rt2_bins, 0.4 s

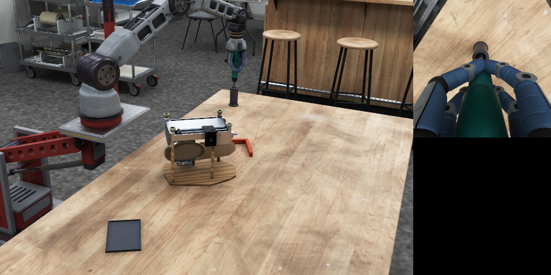R 597 665 184, 1 0 -100, 71 70 1, 0, tips 21 -3 143, 18 8 146, -18 4 145, -18 -6 145. Base. Camera 1390 -1491 825, -36 84 -40, 91 41 2

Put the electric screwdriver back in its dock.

0 128 128 104 128 128 128 255 128 128 128 128 128 128 128 128 128 128 128 128 128 128 128
